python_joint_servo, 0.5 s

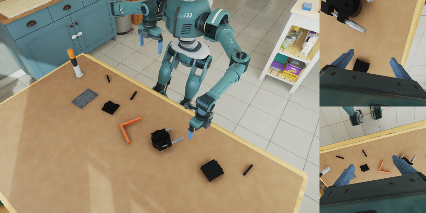R joints 104 8 -73 84 -77 110 -100, 416 21 379, 0 0 -100, 0 100 0, 110. L joints 88 48 -95 55 -88 84 -98, 571 435 154, 1 0 -100, -97 24 0, 105. Torso joints 385. Base. Camera 1134 612 1019, -51 -38 -77, -60 80 0
right.servo_j([1.819, 0.138, -1.275, 1.461, -1.348, 1.917, -1.742])
right.gripper.move(0.110)
left.servo_j([1.536, 0.844, -1.650, 0.955, -1.534, 1.467, -1.706])
left.gripper.move(0.105)
torso.move(0.385)
base.move(0.000, 0.000, 0.000)

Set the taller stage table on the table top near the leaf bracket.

left.servo_j([1.477, 0.824, -1.652, 0.923, -1.533, 1.412, -1.718])
left.gripper.move(0.103)
